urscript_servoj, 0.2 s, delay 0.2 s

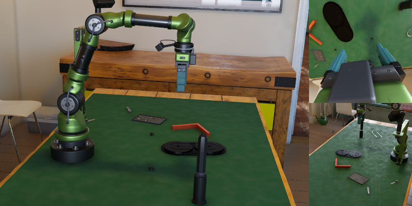R joints 0 14 0 78 -33 106 -34, 414 -2 1065, 0 0 -100, 0 -100 0, 94. Camera 495 -1532 1449, -11 95 -29, 99 12 3
servoj([0.0050, 0.2489, -0.0005, 1.3684, -0.5835, 1.8458, -0.5896])
rq_move(0)

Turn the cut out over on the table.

servoj([-0.0098, 0.2438, 0.0078, 1.4008, -0.5677, 1.8082, -0.5576])
